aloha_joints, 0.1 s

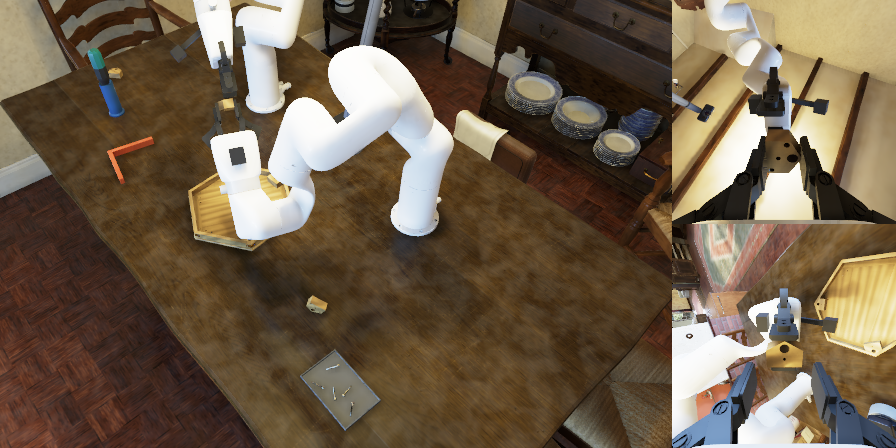R joints 27 -40 13 145 43 39 39, 348 -18 368, 31 64 -70, -30 -64 -71, 58. L joints 10 31 5 128 99 132 29, 379 13 326, -30 -64 70, 90 -43 0, 32. Camera 828 886 1084, -42 -48 -77, -75 66 0
[0.168, 0.548, 0.094, 2.227, 1.731, 2.310, 0.514, 0.36, 0.465, -0.706, 0.226, 2.537, 0.749, 0.672, 0.689, 0.66]

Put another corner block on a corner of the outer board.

[0.168, 0.547, 0.094, 2.227, 1.731, 2.310, 0.514, 0.25, 0.481, -0.660, 0.251, 2.544, 0.778, 0.610, 0.678, 0.65]
